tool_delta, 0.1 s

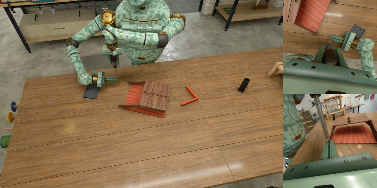R -181 991 963, 99 9 7, 7 0 -100, 2. L -172 829 964, 0 100 1, -100 0 -7, 34. Base. Camera 1068, 0 77 64, 100 0 0

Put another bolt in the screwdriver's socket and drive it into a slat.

R500500500500500500502 L502500504500500500466 B500500500
